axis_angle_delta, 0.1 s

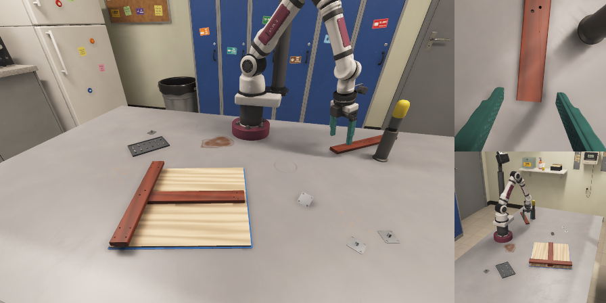R 85 353 65, -12 17 -98, 80 59 1, 66. Camera 867 158 434, -81 -26 -52, -29 96 -2

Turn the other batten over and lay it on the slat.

position: 0.0 0.0 -0.4
